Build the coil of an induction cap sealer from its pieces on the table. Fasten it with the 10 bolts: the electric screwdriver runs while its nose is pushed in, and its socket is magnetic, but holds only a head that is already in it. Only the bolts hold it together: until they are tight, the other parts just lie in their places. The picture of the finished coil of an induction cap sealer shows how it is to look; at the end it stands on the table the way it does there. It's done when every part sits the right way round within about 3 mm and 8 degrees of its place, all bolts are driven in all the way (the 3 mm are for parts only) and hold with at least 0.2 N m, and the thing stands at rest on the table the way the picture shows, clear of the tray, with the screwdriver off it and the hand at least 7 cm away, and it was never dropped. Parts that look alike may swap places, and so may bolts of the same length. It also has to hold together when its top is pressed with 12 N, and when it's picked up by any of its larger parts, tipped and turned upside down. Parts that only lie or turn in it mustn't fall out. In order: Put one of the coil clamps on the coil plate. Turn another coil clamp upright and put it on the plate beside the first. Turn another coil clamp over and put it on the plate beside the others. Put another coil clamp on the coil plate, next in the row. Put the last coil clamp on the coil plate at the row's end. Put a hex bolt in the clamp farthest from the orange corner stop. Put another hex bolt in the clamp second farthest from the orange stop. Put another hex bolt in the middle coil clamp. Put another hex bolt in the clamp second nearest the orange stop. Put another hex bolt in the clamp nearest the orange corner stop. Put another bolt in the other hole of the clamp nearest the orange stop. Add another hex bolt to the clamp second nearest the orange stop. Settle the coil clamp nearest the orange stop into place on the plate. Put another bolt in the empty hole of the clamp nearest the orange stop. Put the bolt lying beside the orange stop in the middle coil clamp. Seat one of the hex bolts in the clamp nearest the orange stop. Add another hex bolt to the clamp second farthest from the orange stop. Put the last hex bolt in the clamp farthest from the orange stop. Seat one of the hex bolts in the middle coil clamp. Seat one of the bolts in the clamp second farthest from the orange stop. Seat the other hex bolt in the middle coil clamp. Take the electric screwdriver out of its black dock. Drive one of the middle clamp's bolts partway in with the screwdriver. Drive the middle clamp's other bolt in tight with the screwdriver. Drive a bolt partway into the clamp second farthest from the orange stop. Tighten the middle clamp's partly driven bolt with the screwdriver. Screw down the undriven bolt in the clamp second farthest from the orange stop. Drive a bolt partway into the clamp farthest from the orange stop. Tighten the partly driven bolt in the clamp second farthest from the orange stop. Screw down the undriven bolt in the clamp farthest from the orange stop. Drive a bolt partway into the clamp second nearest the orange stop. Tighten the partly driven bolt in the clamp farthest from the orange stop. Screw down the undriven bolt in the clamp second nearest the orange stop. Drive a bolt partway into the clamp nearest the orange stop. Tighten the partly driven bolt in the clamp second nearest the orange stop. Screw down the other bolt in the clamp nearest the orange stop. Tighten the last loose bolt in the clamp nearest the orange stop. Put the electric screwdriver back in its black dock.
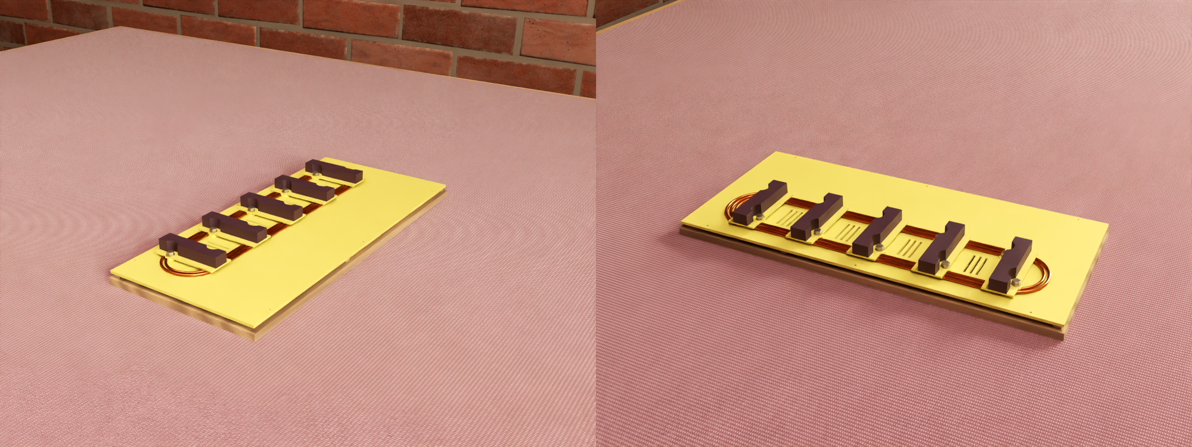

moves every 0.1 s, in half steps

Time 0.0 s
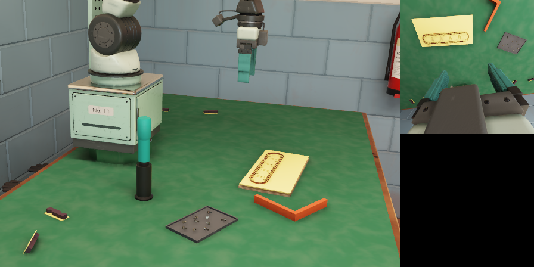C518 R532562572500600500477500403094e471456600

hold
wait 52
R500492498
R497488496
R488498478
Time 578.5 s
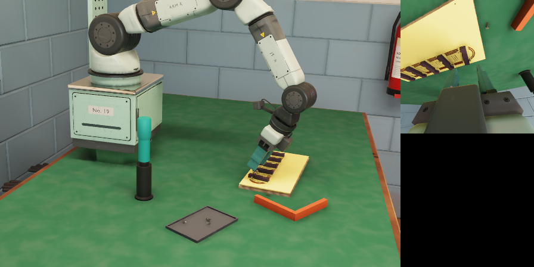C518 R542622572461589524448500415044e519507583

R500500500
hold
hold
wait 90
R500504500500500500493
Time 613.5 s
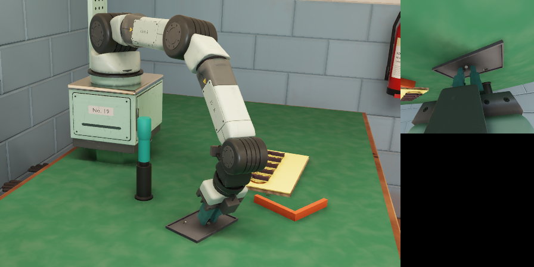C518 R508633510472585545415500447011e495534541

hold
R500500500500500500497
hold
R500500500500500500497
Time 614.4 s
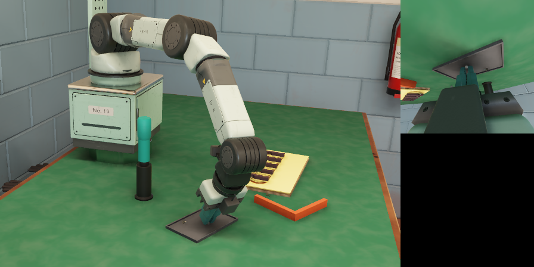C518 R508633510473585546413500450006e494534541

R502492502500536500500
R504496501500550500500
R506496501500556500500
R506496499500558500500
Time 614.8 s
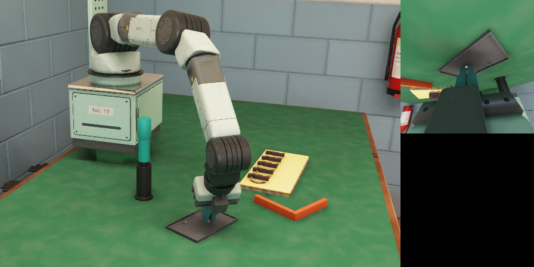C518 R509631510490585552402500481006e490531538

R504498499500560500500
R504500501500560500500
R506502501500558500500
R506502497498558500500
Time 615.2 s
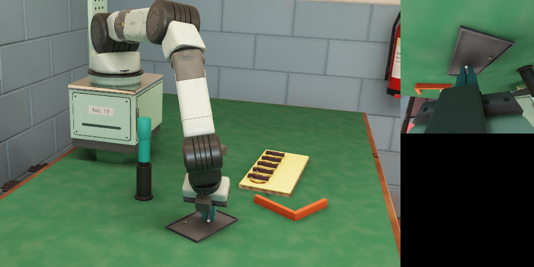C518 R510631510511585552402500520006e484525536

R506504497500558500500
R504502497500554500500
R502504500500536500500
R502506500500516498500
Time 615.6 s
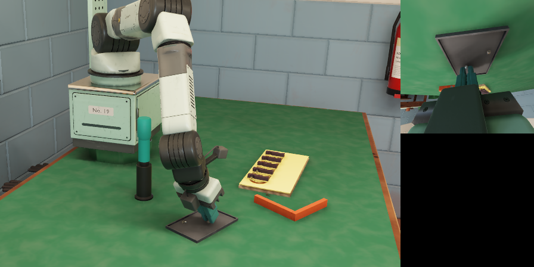C518 R511632510531585543420499560006e480519535

R500506500500506498500
hold
hold
hold
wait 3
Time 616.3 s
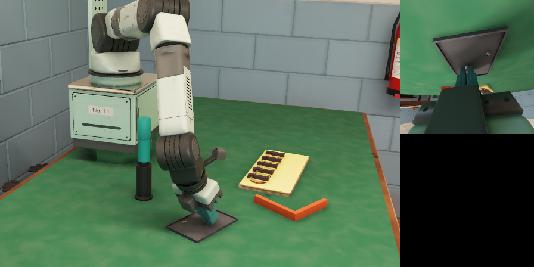C518 R511633510533585542421500562006e479519534

R500500500500500502518
hold
hold
R500500500
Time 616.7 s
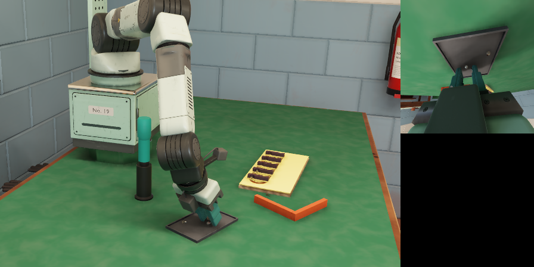C518 R511633510532585542421499562024e480519535

R500500500502500498500
R500500500505500495500
R500500500512500490500
R500498500519500484500
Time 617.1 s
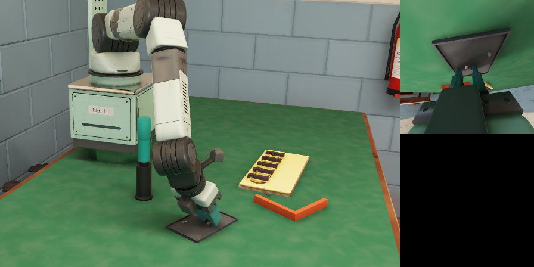C518 R511633510537580547421500562024e477522533

R500496498525500481500
R498496498527500479500
R498498498527500479500
R497498496529500478500
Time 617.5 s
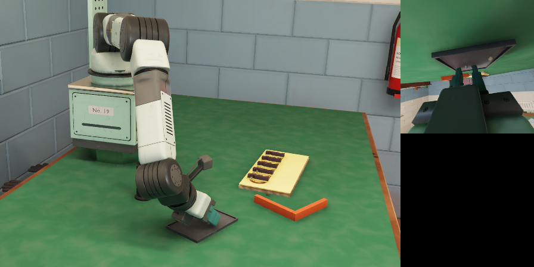C518 R511632509548562562421500561024e470534528

R498498498529500478500
R497498496525500479500
R499498496521502482500
R500500498516502489500
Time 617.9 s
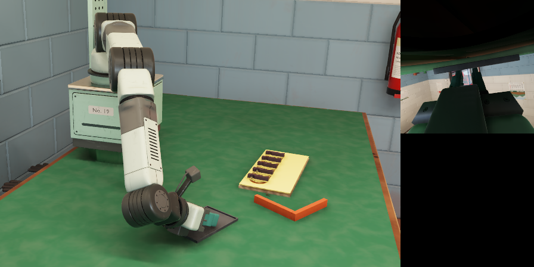C518 R510631508556544571421500562024e463550526

R498500500509500494500
R498500500
hold
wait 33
R500500498
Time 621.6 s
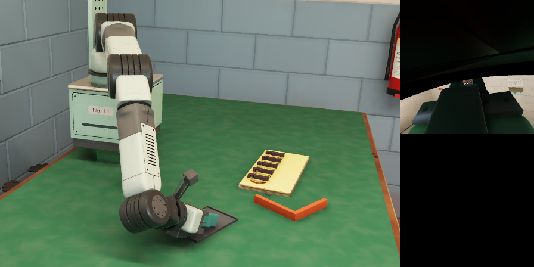C518 R510631508556541572421500562024e462554526

hold
hold
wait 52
R500500500500500500483
hold
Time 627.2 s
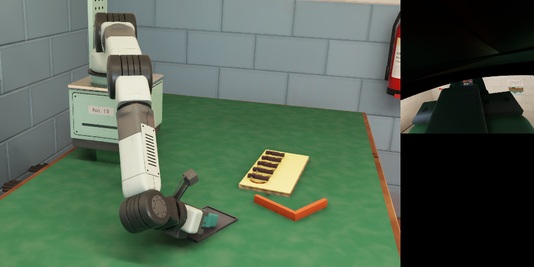C518 R510631508556541572421500562020e461554526

hold
hold
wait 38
R500496500
R500486502
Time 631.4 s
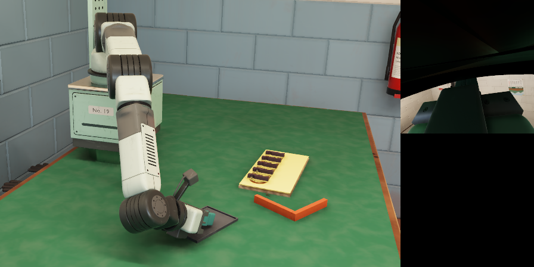C518 R510631508556541572421500562006e461554526

R505474507498500500500
R519464527491498506500
R532460549484494513500
R541466568473490521500
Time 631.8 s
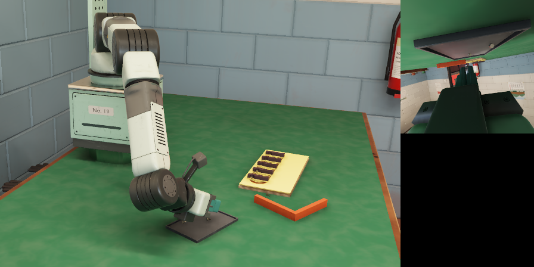C518 R514624514553548570420500560006e466537527

R542482574464490525500
R545488575460490526500
R545492575460488528500
R546496575460488526500
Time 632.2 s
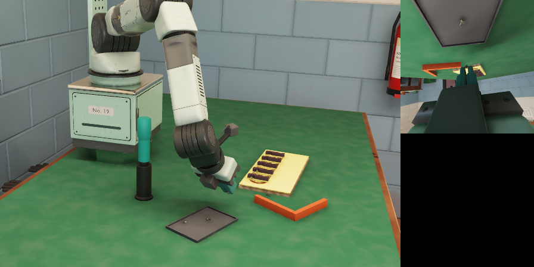C518 R524621530536575556416500554006e483510539

R549498576460490524500
R547502577460490524500
R545504577458488524500
R545506577457488522500
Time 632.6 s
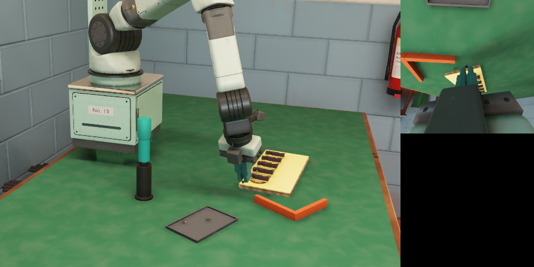C518 R534622547517593532411500546006e499496561

R545506577457490522500
R544506573457490520500
R549508576457488518500
R546512573462490515500
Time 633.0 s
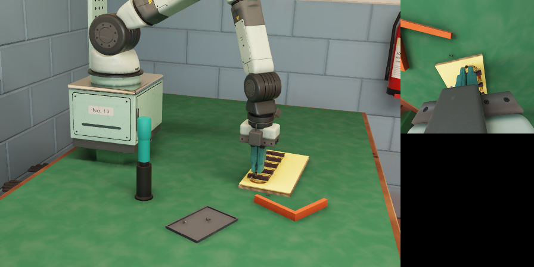C518 R544623563501600501408500539006e516494594

R546516571470492512500
R530524543481496508500
R517528523
R503522507
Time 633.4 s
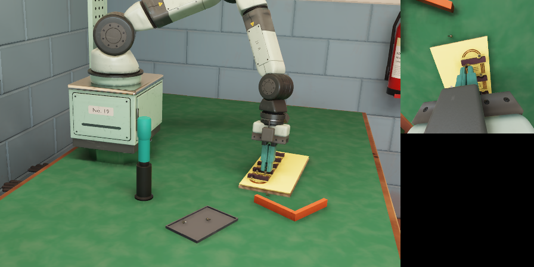C518 R551628574495599486407500536006e523502617

R500514502500500500500
hold
hold
hold
hold
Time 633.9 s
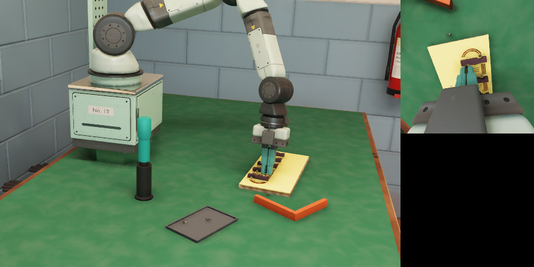C518 R551629574495599486407500536006e523504616

hold
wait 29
R498500500498500500500
R496500503496500501500
R496500503496500501500
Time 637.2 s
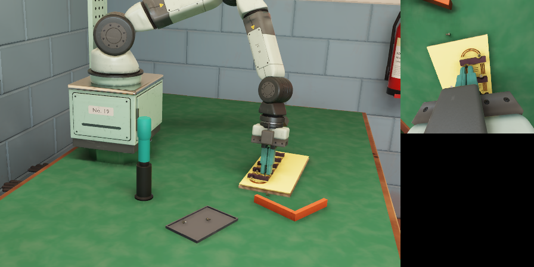C518 R550629574495599485407501536006e523504618

hold
hold
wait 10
R500500500500498498500
R500500500497494496500
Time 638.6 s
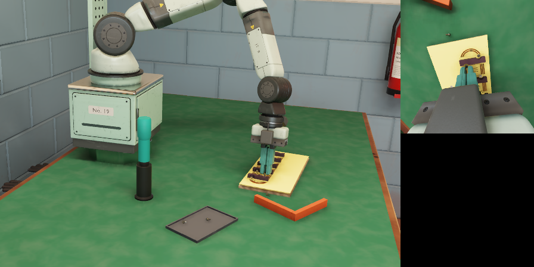C518 R550629574496599483406502534006e523504618

R500500500497496496500
hold
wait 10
R500502500
R500504500
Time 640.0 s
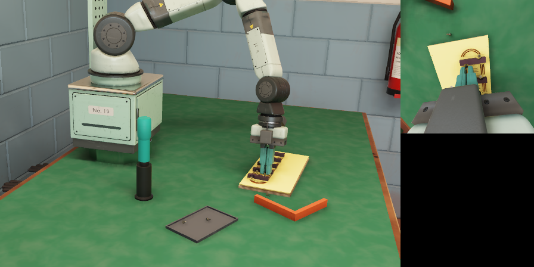C518 R550630574497598482406503533006e523503618

R500504500
R500504500
hold
R500502500
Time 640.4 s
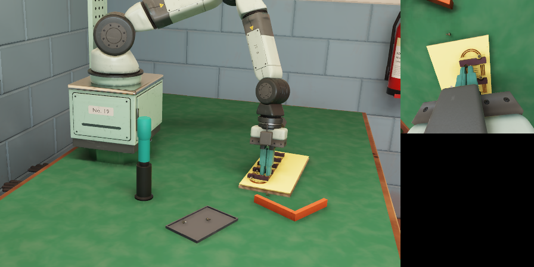C518 R550630574497598482406503533006e523504618

R500502500
R500502500
hold
hold
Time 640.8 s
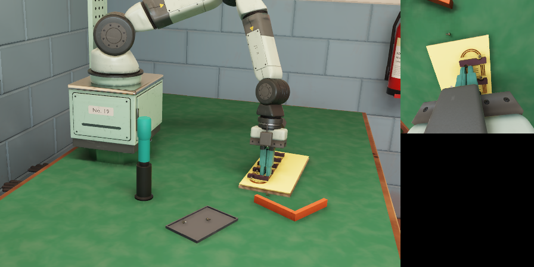C518 R550631574497598482406503533006e523504618

hold
hold
hold
hold
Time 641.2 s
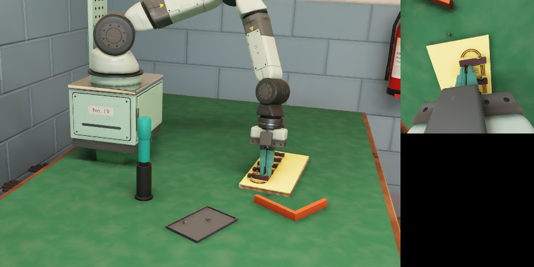C518 R550631574497598482406503533006e523504618

hold
hold
hold
hold
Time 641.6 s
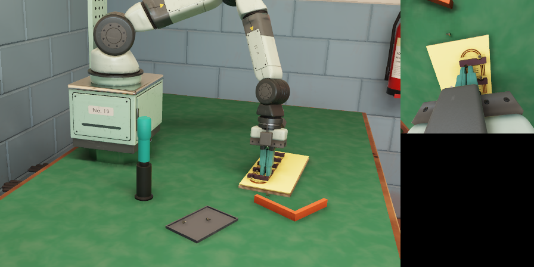C518 R550631574497598482406503533006e523504618

hold
hold
R500500500500498498500
R500500500499496496500
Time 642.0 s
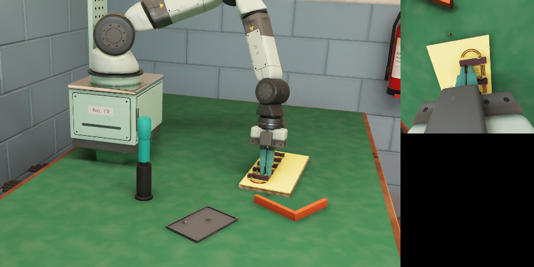C518 R550631575498598482406504533006e523504618

R500500500497496496500
hold
R500500500500498498500
hold
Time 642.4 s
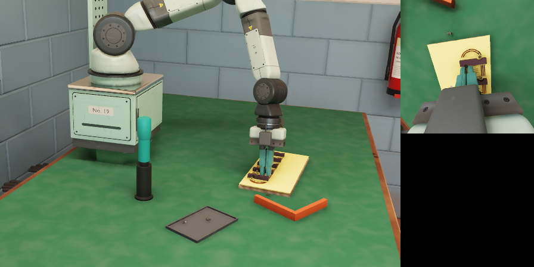C518 R550631574500598481405506531006e523503617

hold
hold
hold
hold
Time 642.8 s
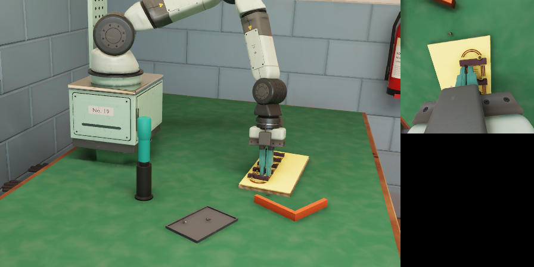C518 R550631574500598481405506531006e523503617

hold
hold
hold
hold
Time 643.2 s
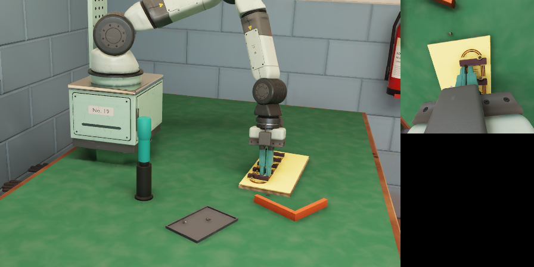C518 R550631574500598481405506531006e523503617

hold
hold
R500502500500500500496
R500504500500500500497
R500506500
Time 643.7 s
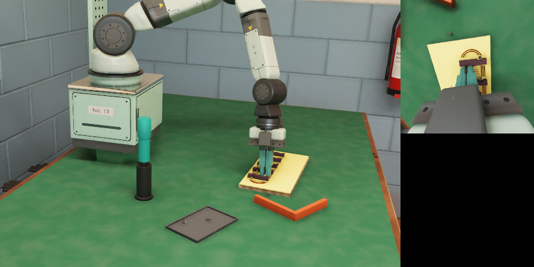C518 R550631574500598481405506531005e523503617

R500504500500500500509
hold
R500502500500500500509
hold
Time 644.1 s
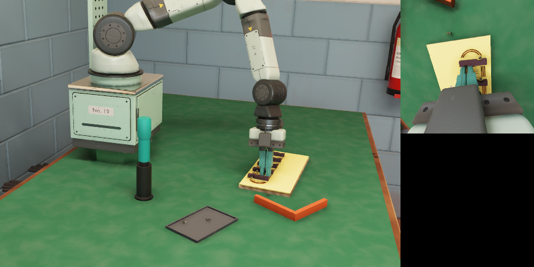C518 R550632574500598481405506531005e523503617

hold
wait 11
R500500500500500500516
hold
hold
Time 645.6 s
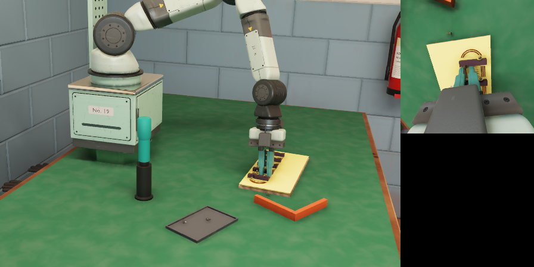C518 R550632574500598481405506530011e523503617

hold
hold
hold
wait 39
R500494500
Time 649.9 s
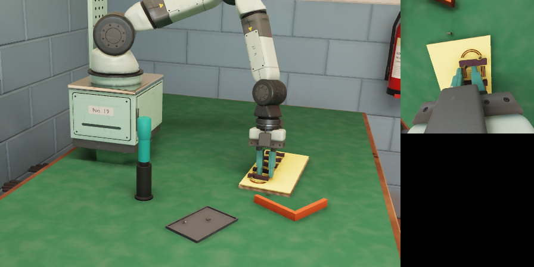C518 R550632574500598481405506530021e523503617

R500486502500500500518
R501474496510504498500
R501464484522510496540
R502462465531518492540
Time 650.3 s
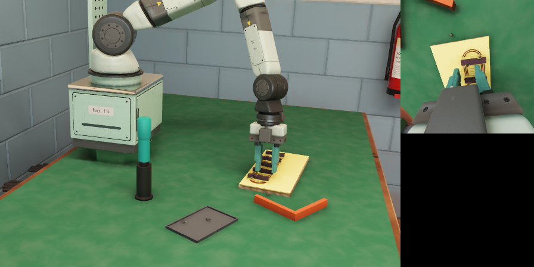C518 R550627573501599488406505534042e520498610

R499468451541522488540
R497474442544524484533
R498480437545526481500
R498484437541524480500
